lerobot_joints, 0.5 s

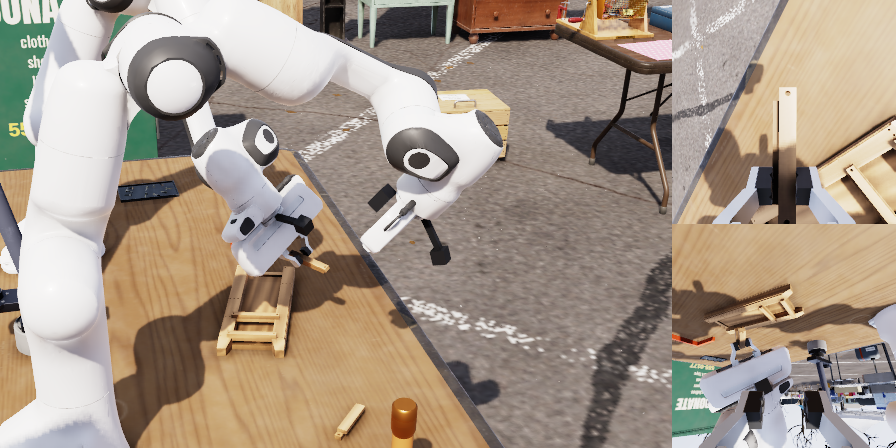R joints 0 14 3 109 24 87 37, 563 -254 276, -47 39 -79, -66 -75 3, 28. L joints 8 23 36 126 -100 24 -114, 482 -61 157, 59 -21 -78, -75 -50 -43, 15. Camera 110 -1511 940, 26 86 -43, 96 -28 2
{"right_j1.pos": -0.3, "right_j2.pos": 14.0, "right_j3.pos": 3.1, "right_j4.pos": 108.6, "right_j5.pos": 23.5, "right_j6.pos": 87.4, "right_j7.pos": 37.4, "right_grip.pos": 35, "left_j1.pos": 7.5, "left_j2.pos": 23.0, "left_j3.pos": 36.1, "left_j4.pos": 126.4, "left_j5.pos": -100.1, "left_j6.pos": 24.5, "left_j7.pos": -114.0, "left_grip.pos": 19}

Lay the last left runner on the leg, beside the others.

{"right_j1.pos": -1.5, "right_j2.pos": 3.4, "right_j3.pos": 3.6, "right_j4.pos": 121.0, "right_j5.pos": 15.5, "right_j6.pos": 74.6, "right_j7.pos": 4.5, "right_grip.pos": 35, "left_j1.pos": 2.3, "left_j2.pos": 23.3, "left_j3.pos": 38.6, "left_j4.pos": 136.9, "left_j5.pos": -103.8, "left_j6.pos": 24.1, "left_j7.pos": -76.9, "left_grip.pos": 0}
